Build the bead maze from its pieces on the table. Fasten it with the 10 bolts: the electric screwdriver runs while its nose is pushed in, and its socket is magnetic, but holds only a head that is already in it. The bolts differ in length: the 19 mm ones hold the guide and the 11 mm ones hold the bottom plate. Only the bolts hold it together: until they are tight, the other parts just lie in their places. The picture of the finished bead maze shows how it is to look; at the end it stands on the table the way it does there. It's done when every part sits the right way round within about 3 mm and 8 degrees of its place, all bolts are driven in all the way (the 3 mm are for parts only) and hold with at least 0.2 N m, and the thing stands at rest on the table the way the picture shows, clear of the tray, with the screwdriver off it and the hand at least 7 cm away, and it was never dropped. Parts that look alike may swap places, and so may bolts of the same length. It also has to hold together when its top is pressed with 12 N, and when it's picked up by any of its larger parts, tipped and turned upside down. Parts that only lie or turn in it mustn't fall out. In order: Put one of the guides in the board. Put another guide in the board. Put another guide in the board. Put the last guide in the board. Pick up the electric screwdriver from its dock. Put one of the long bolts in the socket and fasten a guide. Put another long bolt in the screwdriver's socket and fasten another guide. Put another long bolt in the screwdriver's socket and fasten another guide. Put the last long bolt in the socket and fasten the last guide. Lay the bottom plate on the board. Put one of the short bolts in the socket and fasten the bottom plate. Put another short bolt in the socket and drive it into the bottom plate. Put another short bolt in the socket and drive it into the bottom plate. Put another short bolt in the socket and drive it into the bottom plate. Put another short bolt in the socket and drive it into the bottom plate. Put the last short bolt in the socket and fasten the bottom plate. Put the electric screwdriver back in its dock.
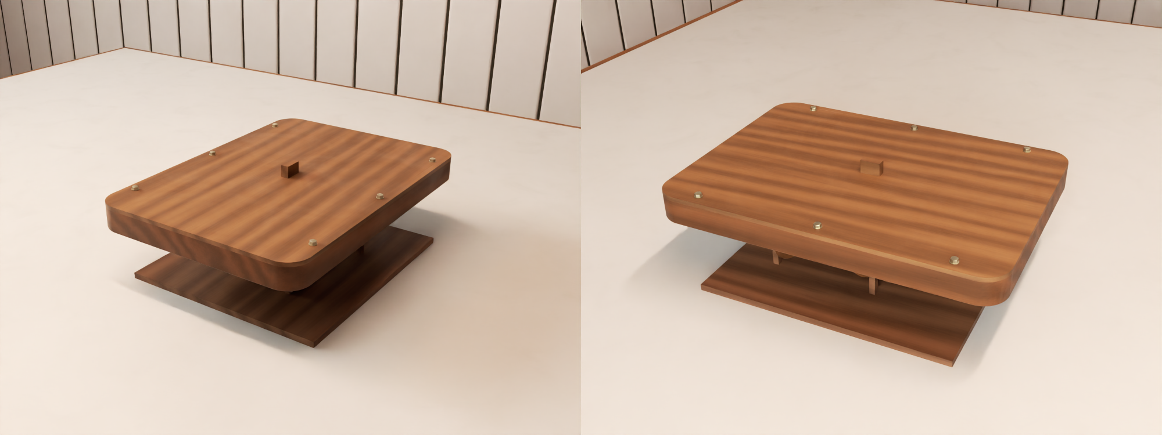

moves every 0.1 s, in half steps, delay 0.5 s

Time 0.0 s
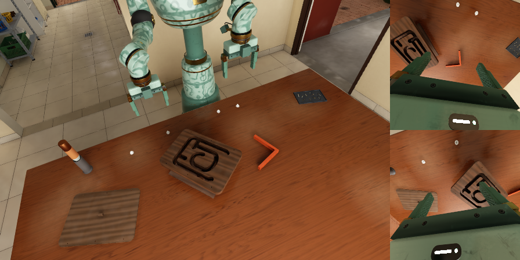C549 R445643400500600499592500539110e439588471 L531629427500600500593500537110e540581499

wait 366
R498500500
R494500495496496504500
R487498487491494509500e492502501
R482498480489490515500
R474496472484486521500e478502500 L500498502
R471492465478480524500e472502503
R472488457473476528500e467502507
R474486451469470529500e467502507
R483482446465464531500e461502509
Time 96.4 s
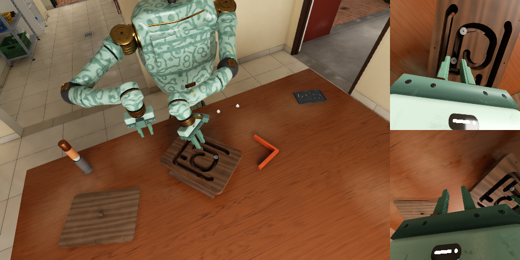C549 R432673393500600499595500530030e364628416 L488686386530594482447501415025e522636448

hold
hold
hold
hold
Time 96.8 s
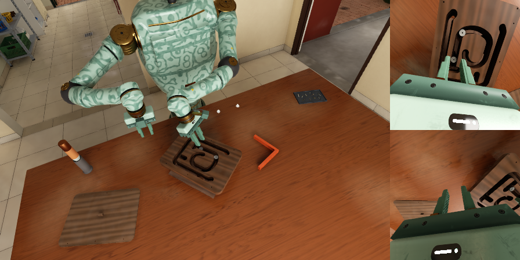C549 R432673393500600499595500530030e364628416 L488684386530594482447501415025e522635447

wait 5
L502498502500500500506
R518496506503500488500 L511498515498488502500
R541494514508500475500e501520508 L521498534496474504500
R562494522514498461500 L534498551495460508500
R578494527516498451500 L541498562495448508500
R586490528519498443500 L544496568495442508500
R588488528519498441500 L544496568495442508500e580474503
R587486532519498441500 L544498570495442510500
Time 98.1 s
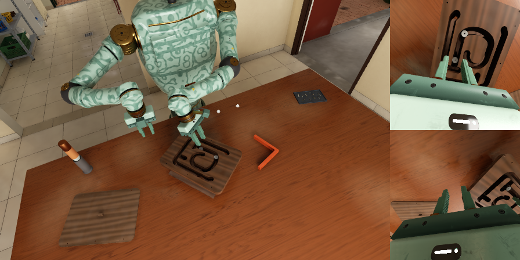C549 R435673394505600501595495530030e364628416 L489683388530594483452499412031e524636448

R585484534519498441500e513564531 L542500570495440508500
R587482534521496440500 L540498570495440508500
R587482534521496440500 L538496570497440510500
R585480532519498440500 L538496572497440510500
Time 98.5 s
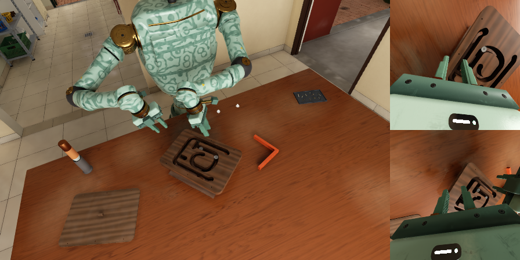C549 R453671400543589515584454528030e364637420 L498683403529595490491492401031e541637450

R584478530519500441500 L538496572495442510500
R580480527519498441500e566584550 L540496572495442508500
R576480525519498443500 L540498572495442508500
R566482522518498451500 L540500570495440510500
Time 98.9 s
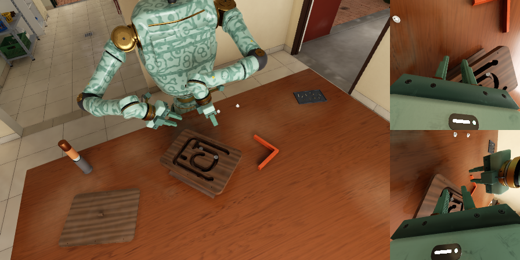C549 R471667407574561528557420520030e369651426 L506683417526597497533488406031e556631453

R555484519514500459500 L540500568495440510500
R533490513508500475500 L542498568495442510500e561494558
R513496507 L542496570495442508500
R502498502 L540498568495442508500
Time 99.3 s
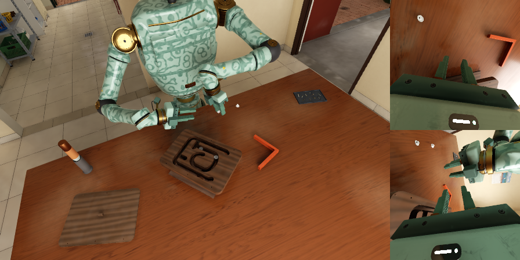C549 R486663412590526535524403509030e378663433 L513682429521598501564487424031e566627458

L538502566495442510500
L535508559495442510500e549508581
L532512551495442508500e539520582
L535532553497452506500
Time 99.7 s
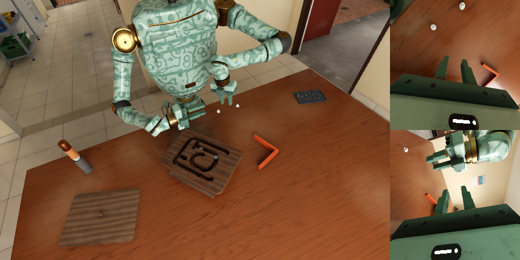C549 R495660416593500537500400500030e391674442 L522682445512599503592490463031e582624472

L541554560497466506500
L537568556498476504500
L528570541498480502500
L518562526498484502500
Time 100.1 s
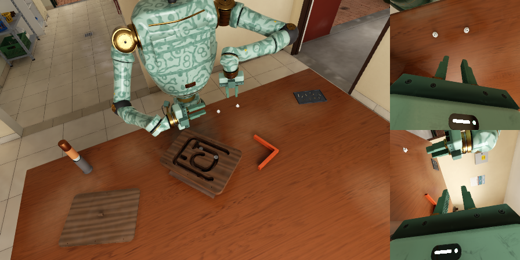C549 R495660415593500537500400500030e391674442 L530683457505600503600495504031e592625488

L513548517498488502500
L507528511
hold
hold
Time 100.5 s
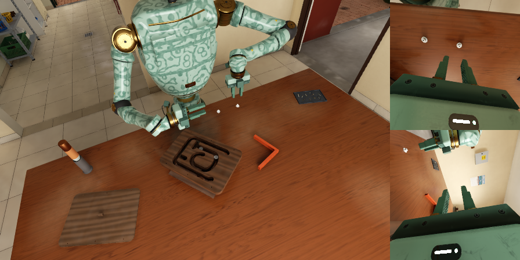C549 R495660416593500537500400500030e391674442 L537696468501600502597499525031e596631507

L500500500500498500500
hold
hold
hold
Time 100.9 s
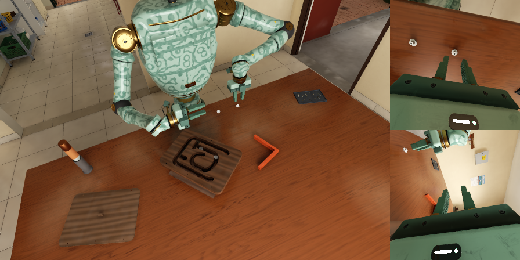C549 R495660416593500537500400500030e391674442 L539703470500600501595500530031e596633511

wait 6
L498500500
L498512502
L498526504
L498534504
L498534504
L498526502
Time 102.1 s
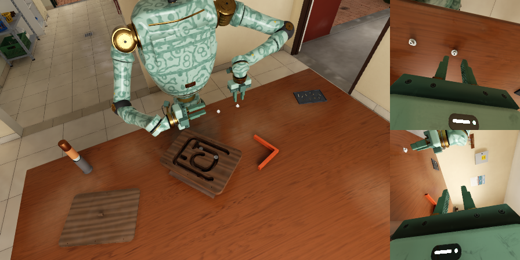C549 R495660416593500537500400500030e391674442 L539703470500600501595500531031e596633512

L500518502
L500514502
L498514502
L498508500
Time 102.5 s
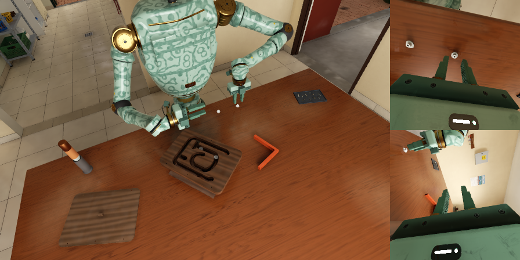C549 R495660416593500537500400500030e391674442 L538708471500600501595500531031e595636512

hold
L500500500
L500500500500500500478
hold
